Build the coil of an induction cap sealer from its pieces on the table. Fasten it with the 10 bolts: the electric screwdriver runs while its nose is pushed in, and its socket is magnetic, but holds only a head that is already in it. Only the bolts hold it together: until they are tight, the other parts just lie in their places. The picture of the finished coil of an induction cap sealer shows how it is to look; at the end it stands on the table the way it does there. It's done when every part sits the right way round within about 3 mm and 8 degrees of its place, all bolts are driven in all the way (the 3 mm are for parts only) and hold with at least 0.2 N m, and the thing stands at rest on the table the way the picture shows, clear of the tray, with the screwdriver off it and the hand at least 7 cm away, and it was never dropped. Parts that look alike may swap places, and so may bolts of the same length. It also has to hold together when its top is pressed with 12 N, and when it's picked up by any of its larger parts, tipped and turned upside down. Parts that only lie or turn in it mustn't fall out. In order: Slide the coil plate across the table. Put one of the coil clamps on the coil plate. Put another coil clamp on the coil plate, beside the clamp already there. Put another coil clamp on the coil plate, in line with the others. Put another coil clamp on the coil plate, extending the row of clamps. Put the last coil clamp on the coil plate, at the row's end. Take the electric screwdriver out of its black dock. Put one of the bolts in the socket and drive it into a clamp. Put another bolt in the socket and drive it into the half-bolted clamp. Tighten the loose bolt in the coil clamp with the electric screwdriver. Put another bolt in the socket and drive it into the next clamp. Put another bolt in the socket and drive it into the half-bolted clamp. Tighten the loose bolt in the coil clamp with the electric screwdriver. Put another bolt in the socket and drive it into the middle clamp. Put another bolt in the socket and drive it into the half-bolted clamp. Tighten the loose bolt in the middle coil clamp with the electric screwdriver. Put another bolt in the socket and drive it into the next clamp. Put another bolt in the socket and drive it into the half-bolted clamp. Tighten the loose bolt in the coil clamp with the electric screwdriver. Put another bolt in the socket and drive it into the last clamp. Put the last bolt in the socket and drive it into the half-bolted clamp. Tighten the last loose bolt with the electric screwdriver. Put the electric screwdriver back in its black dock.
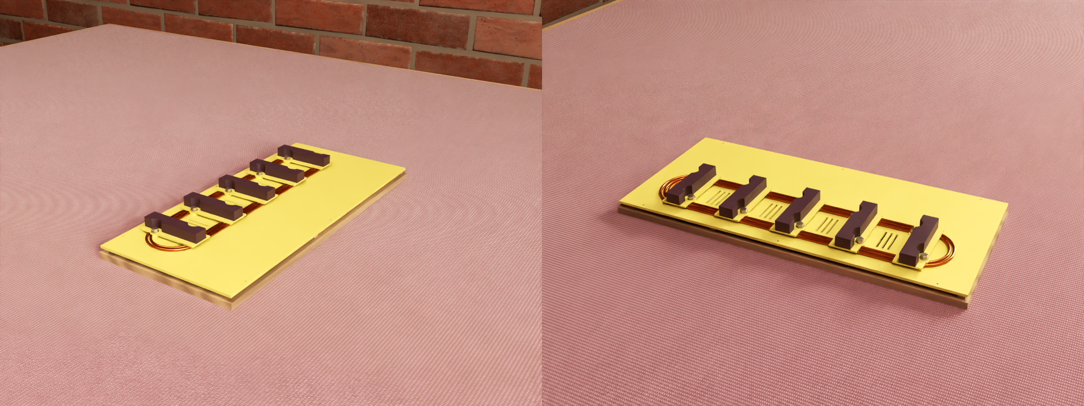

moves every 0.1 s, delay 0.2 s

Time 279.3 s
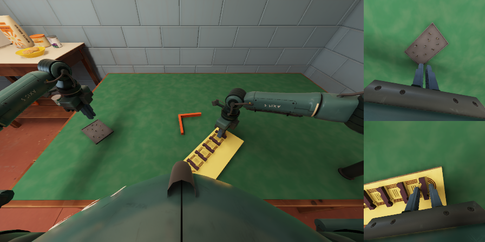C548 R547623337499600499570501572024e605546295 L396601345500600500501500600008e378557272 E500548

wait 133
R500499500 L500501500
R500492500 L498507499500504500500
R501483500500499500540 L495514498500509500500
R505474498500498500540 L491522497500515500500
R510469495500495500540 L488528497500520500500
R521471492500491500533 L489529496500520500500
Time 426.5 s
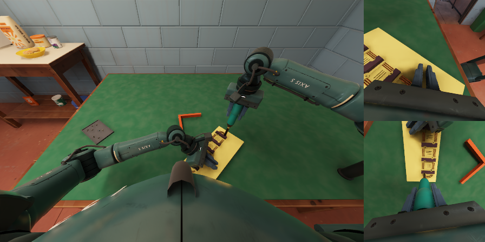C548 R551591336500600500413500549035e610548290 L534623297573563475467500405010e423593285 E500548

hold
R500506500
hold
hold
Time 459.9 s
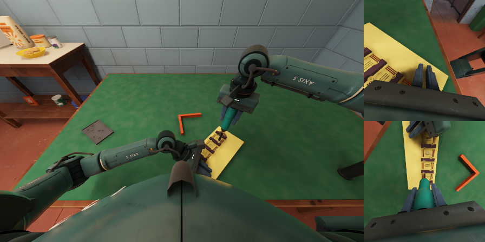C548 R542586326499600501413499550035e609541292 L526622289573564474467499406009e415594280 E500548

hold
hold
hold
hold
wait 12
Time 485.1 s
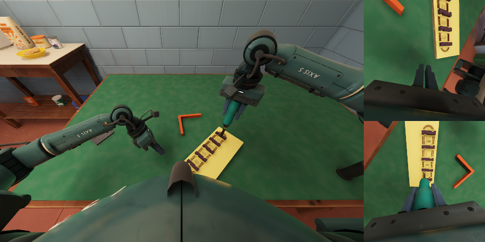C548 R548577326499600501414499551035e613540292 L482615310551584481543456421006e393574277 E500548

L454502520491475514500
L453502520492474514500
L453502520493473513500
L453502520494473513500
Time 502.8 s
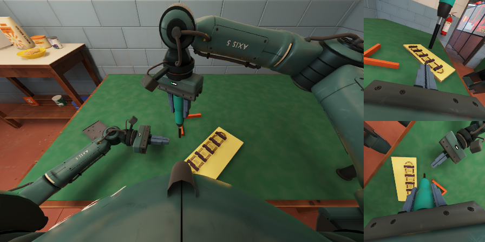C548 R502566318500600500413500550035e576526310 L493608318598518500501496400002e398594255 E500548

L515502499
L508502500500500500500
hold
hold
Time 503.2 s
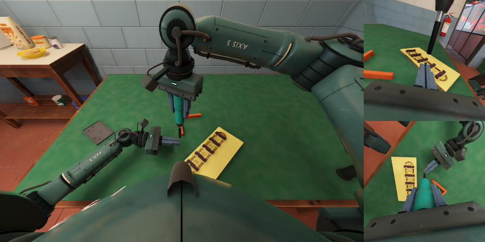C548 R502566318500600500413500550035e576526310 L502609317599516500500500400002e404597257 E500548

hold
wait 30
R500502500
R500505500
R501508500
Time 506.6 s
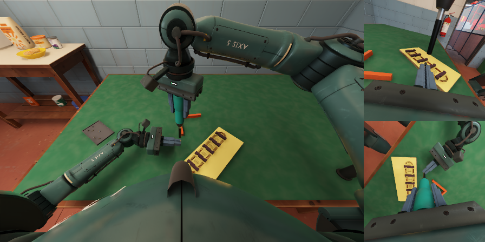C548 R502566318500600500413500550035e576526310 L503609317599516500500500400002e404597257 E500548

R501509500
R501509500
R500507501
R500506500 L500499500
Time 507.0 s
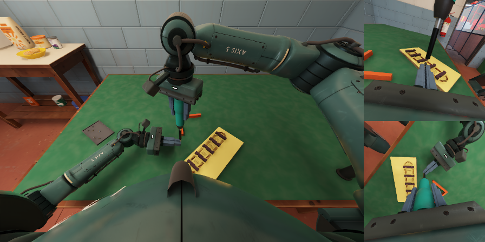C548 R502570318500600500413500550035e576528310 L503609317599516500500500400002e404597257 E500548

R500504500
R500503500
R500503500
R500504500 L500498500
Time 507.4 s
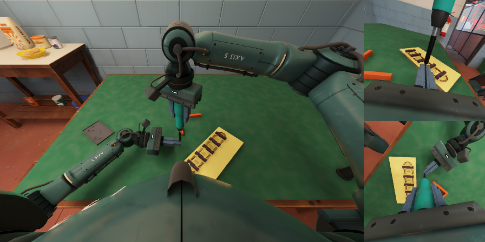C548 R502572318500600500413500550035e577529310 L503609317599516500500499400002e404597257 E500548

R500505500
R501505500
R501505500
hold
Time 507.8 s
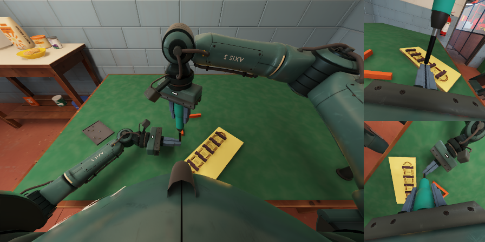C548 R502573318500600500413500550035e577530310 L503610317599517500500499400002e404597257 E500548

R499503500
L500498500500500497500
R500503500 L501498500500500495500
L501498500500500493500
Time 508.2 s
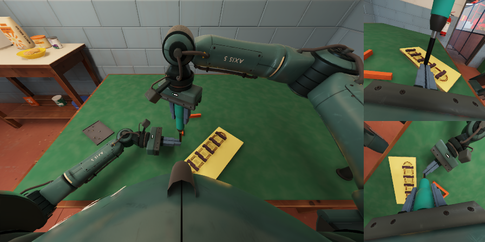C548 R503574318500600500413500550035e577530310 L503609317599517500500499400002e404597257 E500548

L501498499500500492500
L501498500500500493500
L501498500500500494500
hold
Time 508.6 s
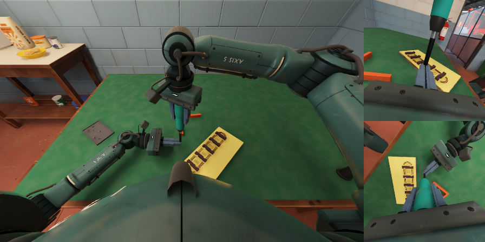C548 R503574318500600500413500550035e577530310 L503609317600508500500499400002e407600255 E500548

hold
hold
L500498500500500499500
Re499510501
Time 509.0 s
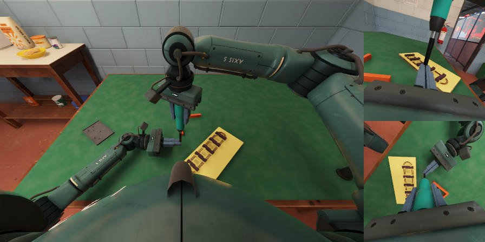C548 R503574318500600500413500550035e577530310 L503609318600504500500499400001e409601254 E500548

hold
hold
hold
hold
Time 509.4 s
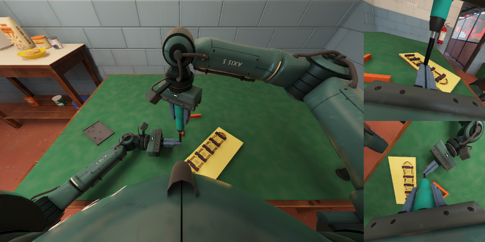C548 R503575318500600500413500550035e576533310 L503610318600503500500499400002e409601254 E500548

L500498500500500499509
hold
L500499500500500499509
hold
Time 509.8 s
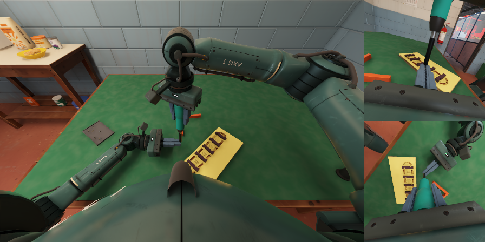C548 R503575318500600500413500550035e576533310 L503610318600503500500499400003e409601254 E500548

hold
hold
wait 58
L501498499500500500515
L501498499500500500507
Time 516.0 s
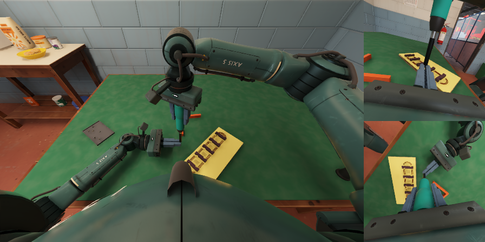C548 R503575318500600500413500550035e576533310 L503610318600503500500499400002e409601254 E500548

hold
L500499500
hold
R500496499
R501487499e502489499
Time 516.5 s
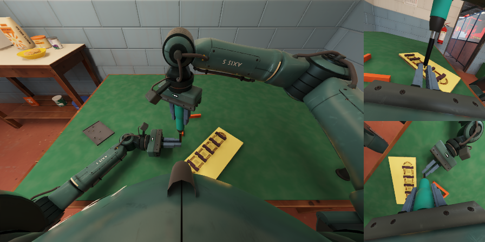C548 R503575318500600500413500550035e576533310 L504610317600504500500499400009e409601254 E500548

R509487502e510482496
R520493506
R532502509500500501500 L497503499
R541508511 L493506497501500502500
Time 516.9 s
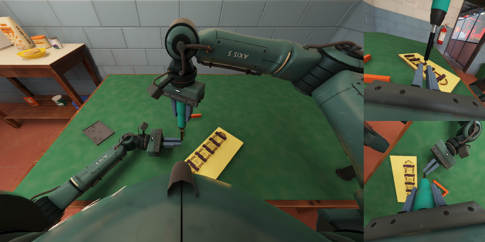C548 R505571319500600500414500550035e578528310 L504609317600503500500499400009e409601254 E500548

R545511513 L503509489502503508500
R545512513 L519508479503506515500
R542512512e533505483 L530506472504507520500
R539512511 L534505468505509522500e498488526
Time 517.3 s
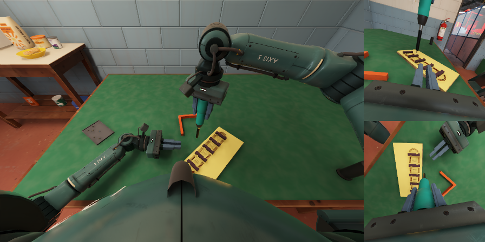C548 R523574324499600500413499550035e593531305 L504611314599511497497501400009e407600254 E500548

R529513509 L536504467504511522500
R518516506 L535505468503511522500
R508514503 L532504470503511520500
R503513501 L529506472502511518500
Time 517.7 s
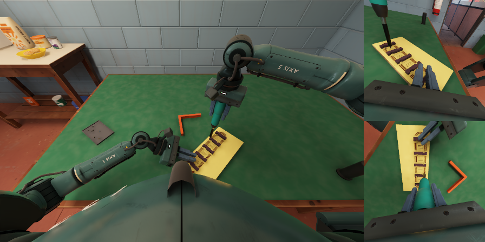C548 R537580328499600500413499550035e606534298 L519613301589542485481504402009e407596265 E500548

R500508500 L521509479501508513500
L513513488500505508500
L506514493500503504500
R500499500 L502513498
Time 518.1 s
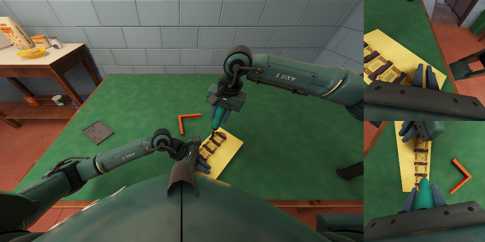C548 R539586328499600500413499550035e607537297 L530617290575562475468501405009e419594278 E500548

L500509499
hold
hold
hold
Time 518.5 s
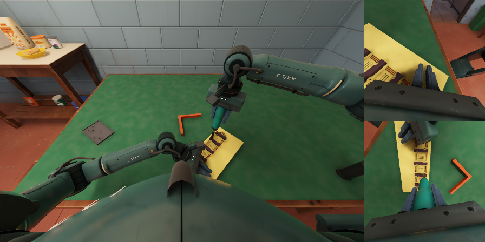C548 R539586328499600500413499550035e607537297 L531621289573563474466500406009e421595278 E500548

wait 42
R500500500 L500501500
R500502500
R501504500 L500501500
R501505500 L500501500
R500504500 L500501500
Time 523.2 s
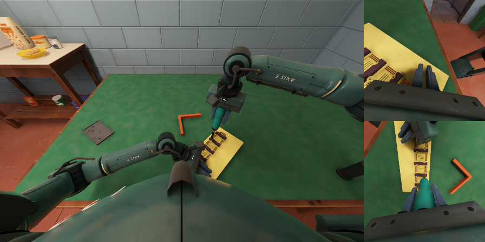C548 R539586328499600500413499550035e607537297 L531622289573563474466500406009e421595278 E500548

R500504500 L500501500
R500503500 L500501500
R500503499 L500501500
L500501499
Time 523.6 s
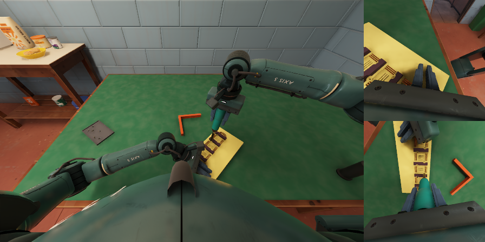C548 R539589328499600500413499550035e608538296 L531622289573563474466500406009e421595278 E500548

R500500500 L500501499
L500501500
hold
R500499499
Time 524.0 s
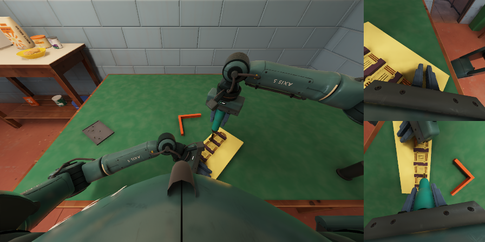C548 R539589328499600500413499550035e608539296 L531622289573563474466500406009e421596277 E500548

hold
hold
hold
hold
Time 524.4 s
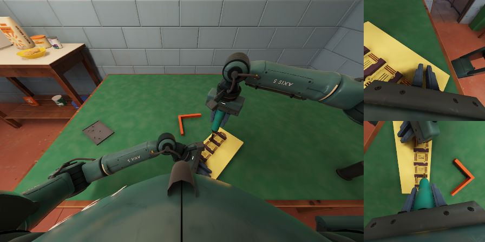C548 R539589328499600500413499550035e608539296 L531623289573563474466500406009e421596277 E500548

hold
Re498513500 Le498496504
hold
hold
hold
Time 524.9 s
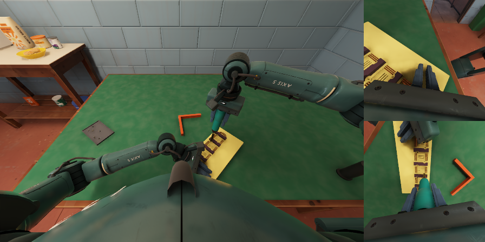C548 R539589328499600500413499550035e608541296 L531623289573563474466500406009e421595278 E500548

hold
hold
hold
hold
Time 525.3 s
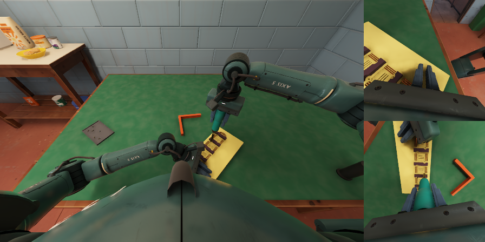C548 R539590328499600500413499550035e607542296 L531623289573563474466500406009e421595279 E500548

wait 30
R499500500 L500501500
R499501500 L500503500
R500502500 L500504500
R500502500
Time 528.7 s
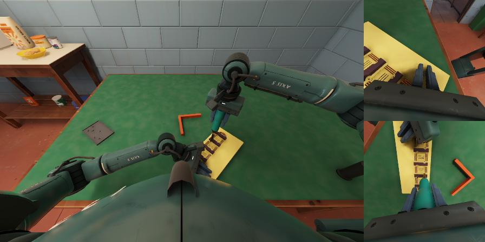C548 R539590328499600500413499550035e607542296 L531623289573563474466500406009e421595278 E500548

R500503500
L499503500
hold
hold
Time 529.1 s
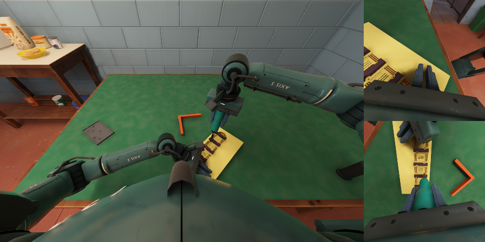C548 R539590328499600500413499550035e607543297 L532623289573563474466500406009e421595278 E500548

R500501500
hold
R500502500
hold
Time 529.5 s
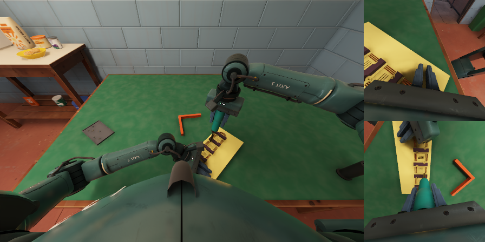C548 R539590328499600500413499550035e607543297 L532623289573563474466500406009e421595278 E500548

hold
hold
Re499509500
Le499498503
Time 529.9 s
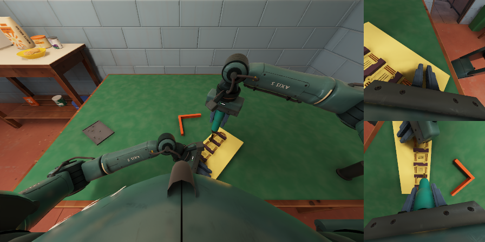C548 R539590328499600500413499550035e607543297 L531623289573563474466500406009e421595278 E500548

hold
hold
hold
hold
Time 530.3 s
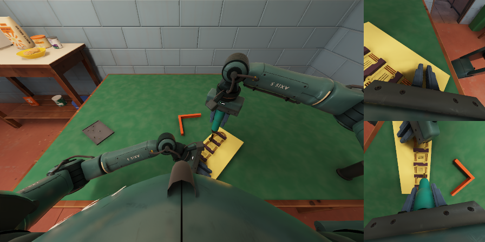C548 R539590328499600500413499550035e607544296 L531622289573563474466500406009e420594279 E500548

hold
hold
hold
hold
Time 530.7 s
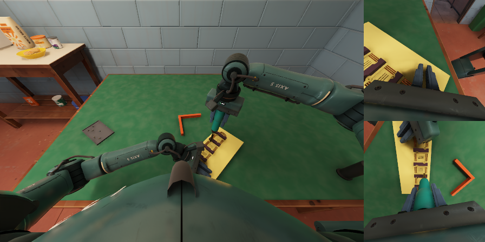C548 R539590328499600500413499550035e607544297 L531623289573563474466500406009e420594279 E500548

hold
hold
hold
hold
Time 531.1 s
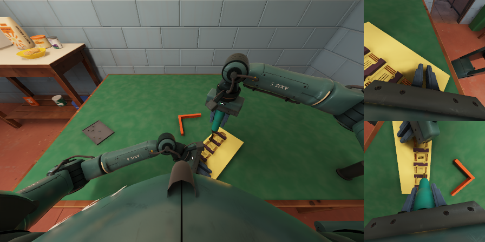C548 R539590328499600500413499550035e607544297 L531623289573563474466500406009e420594279 E500548

hold
hold
hold
hold
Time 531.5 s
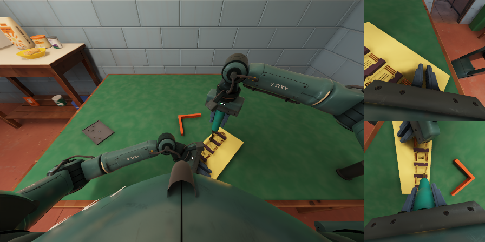C548 R539590328500600500413499550035e607544297 L531623289573563474466500406009e420594279 E500548

hold
hold
hold
hold
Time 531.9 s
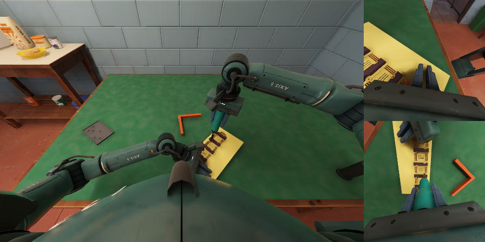C548 R539590328500600500413499550035e607544297 L531623289573563474466500406009e420594279 E500548

hold
hold
hold
hold
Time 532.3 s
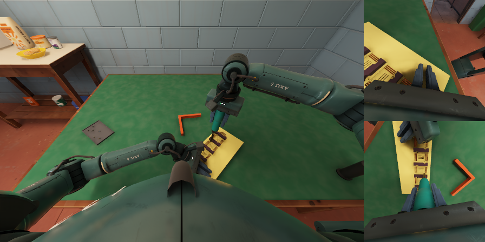C548 R539590328500600500413499550035e607544297 L531623289573563474466500406009e420594279 E500548

hold
hold
hold
hold
